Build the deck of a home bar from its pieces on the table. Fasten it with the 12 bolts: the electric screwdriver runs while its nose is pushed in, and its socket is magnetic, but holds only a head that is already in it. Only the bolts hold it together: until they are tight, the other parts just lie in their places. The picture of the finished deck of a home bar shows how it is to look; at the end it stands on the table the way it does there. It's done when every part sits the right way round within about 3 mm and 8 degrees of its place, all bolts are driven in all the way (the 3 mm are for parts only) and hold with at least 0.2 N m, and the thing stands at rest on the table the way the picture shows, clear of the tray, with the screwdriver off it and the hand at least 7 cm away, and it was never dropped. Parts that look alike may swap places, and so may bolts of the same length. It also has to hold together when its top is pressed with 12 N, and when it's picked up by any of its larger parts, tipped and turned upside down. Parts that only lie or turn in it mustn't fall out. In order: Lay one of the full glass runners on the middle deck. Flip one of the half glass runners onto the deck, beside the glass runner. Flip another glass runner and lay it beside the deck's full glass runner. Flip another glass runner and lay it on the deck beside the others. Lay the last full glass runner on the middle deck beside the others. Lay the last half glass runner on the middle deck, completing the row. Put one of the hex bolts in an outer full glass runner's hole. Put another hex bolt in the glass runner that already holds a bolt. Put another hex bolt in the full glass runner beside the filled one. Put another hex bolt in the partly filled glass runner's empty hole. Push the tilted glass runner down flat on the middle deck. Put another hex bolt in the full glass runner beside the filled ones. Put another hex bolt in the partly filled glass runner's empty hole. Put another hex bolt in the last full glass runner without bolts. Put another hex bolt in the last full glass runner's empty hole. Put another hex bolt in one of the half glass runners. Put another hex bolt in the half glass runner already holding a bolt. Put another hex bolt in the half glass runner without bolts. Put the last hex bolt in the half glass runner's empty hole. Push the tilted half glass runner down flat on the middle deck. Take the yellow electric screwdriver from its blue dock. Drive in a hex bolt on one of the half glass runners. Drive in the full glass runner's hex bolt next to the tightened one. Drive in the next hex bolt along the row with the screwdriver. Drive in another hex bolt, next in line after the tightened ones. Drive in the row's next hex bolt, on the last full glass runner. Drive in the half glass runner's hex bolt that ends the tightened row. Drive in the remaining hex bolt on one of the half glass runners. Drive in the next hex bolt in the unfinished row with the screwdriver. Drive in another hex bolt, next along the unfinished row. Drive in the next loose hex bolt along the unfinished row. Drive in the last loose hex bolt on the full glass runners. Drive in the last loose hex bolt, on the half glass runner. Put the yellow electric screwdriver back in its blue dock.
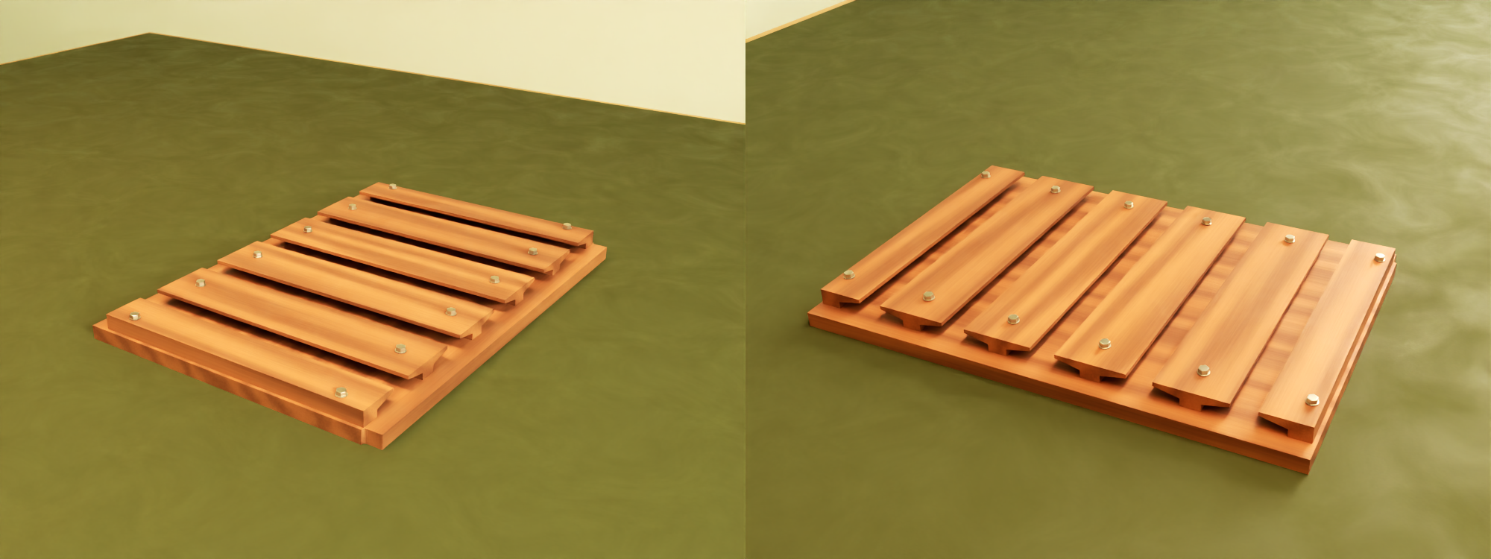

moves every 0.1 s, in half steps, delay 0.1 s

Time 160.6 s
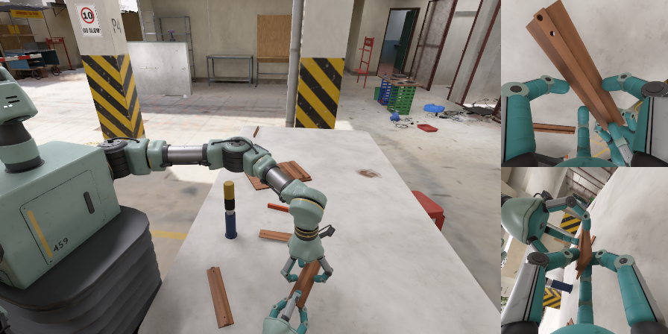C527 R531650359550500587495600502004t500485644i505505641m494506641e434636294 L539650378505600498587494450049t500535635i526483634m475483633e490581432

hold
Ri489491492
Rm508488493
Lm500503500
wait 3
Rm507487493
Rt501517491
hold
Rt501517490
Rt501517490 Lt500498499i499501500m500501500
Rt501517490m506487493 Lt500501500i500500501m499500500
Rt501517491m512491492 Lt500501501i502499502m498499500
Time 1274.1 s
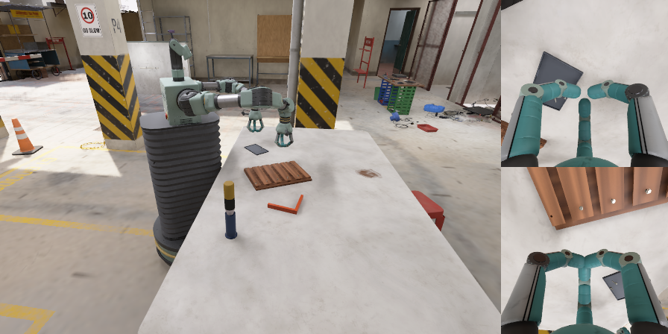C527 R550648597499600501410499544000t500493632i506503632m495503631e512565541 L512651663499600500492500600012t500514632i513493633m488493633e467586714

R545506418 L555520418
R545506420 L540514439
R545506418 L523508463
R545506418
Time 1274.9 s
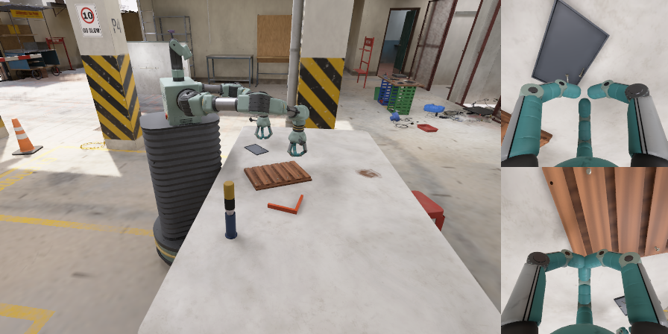C527 R564651573499600501410499543000t500493632i506503632m495503631e509569534 L522655649500600500492500600012t500514632i513493633m488493633e473588700

R545510424
R543514430498500498500
R534518441
R530520449
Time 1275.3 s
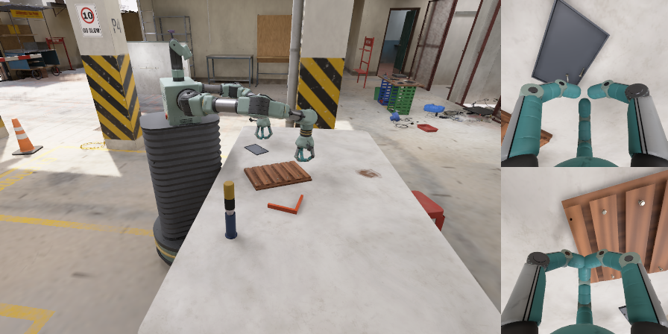C527 R572653561499600501410499544000t500493632i506503632m495503631e510572534 L522655649500600500492500600012t500514632i513493633m488493633e473588700

R522522459
R517522467
R511522476
R507520484
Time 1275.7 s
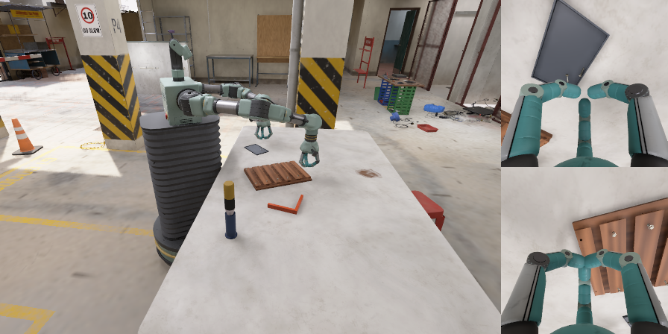C527 R576657553499600500410499544000t500493632i506503632m495503631e511576535 L522655649500600499492501600012t500514632i513493633m488493633e473588700

R502518492
R498514498
hold
hold
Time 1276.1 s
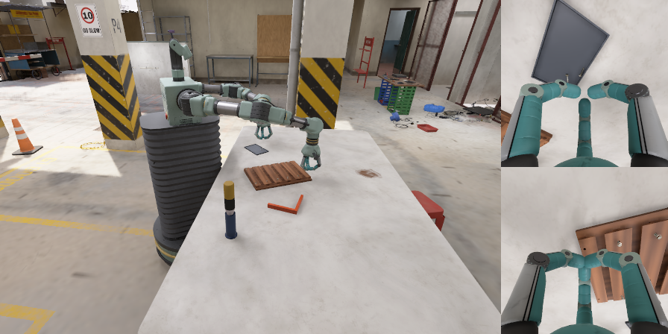C527 R578660551500600500410500544000t500493632i506503632m495503631e511579537 L522655649500600499492501600012t500514632i513493633m488493633e473588700

hold
R496498500
hold
hold
hold
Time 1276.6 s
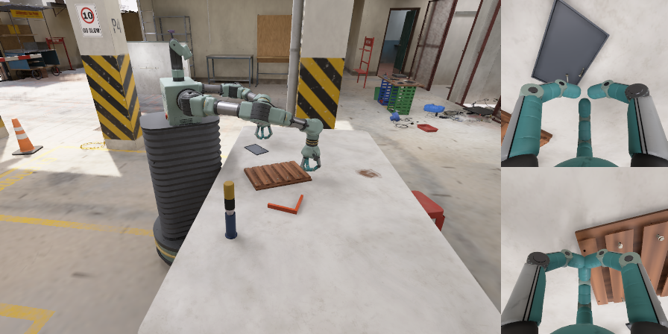C527 R578661551500600500410500544000t500493632i506503632m495503631e511579537 L522655649500600499492501600012t500514632i513493633m488493633e473588700

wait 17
R496494502 L496492502
R496492502 L494484504
R496490502 L488474512
R496486502 L479466525
R494484504 L466460545
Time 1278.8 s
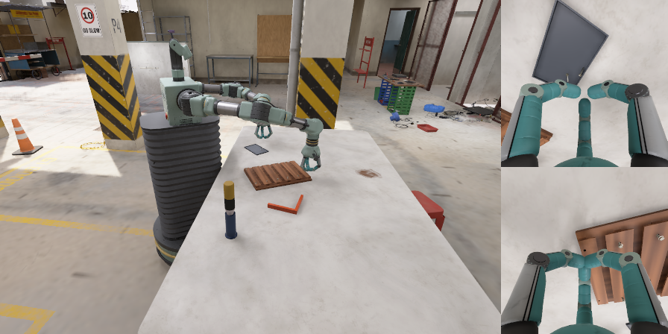C527 R578661551500600500410500544000t500493632i506503632m495503631e511579537 L521653649500600500492500600012t500514632i513493633m488493633e473587701

R492480508 L453458568
R487480516 L441458586
R485480525 L432464601
R481480535 L426470609
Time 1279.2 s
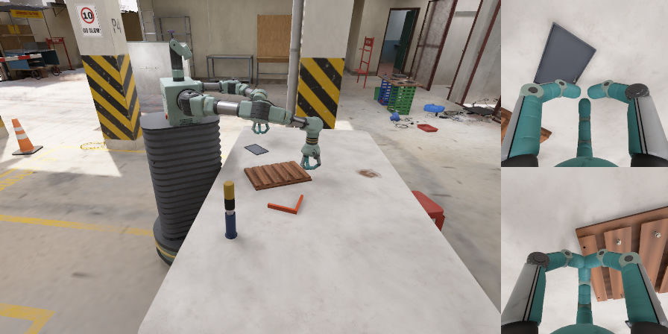C527 R577659552500600500410500544000t500493632i506503632m495503631e511578536 L516648658501600500492500600012t500514632i513493633m488493633e469583711

R476482547 L422472611
R472486559 L418474611
R469490571 L418474611
R465494579 L418474611
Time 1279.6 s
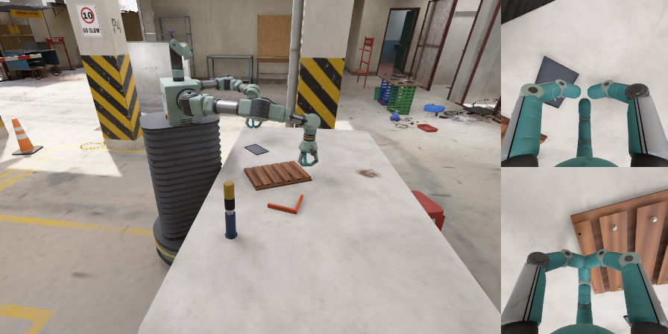C527 R575657558500600500410500544000t500493632i506503632m495503631e511575535 L505643674501600499492501600012t500514632i513493633m488493633e459580728

R463496583 L418474611
R461496585 L418474613
R459494584 L418476613
R459494584 L420474615
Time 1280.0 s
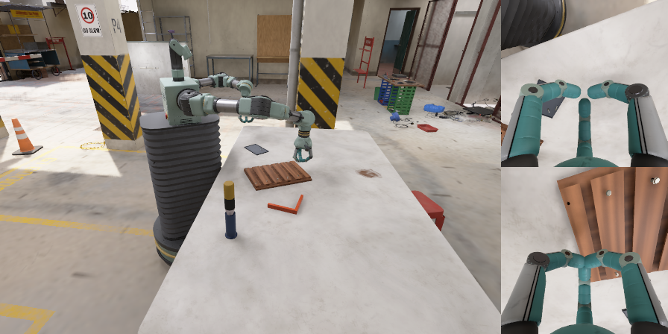C527 R570656570500600500410500544000t500493632i506503632m495503631e511574537 L493640691501600499492501600012t500514632i513493633m488493633e445578743

R459494584 L422474613
R459494584 L422474613
R459496582 L420474611
R459498584 L420472609
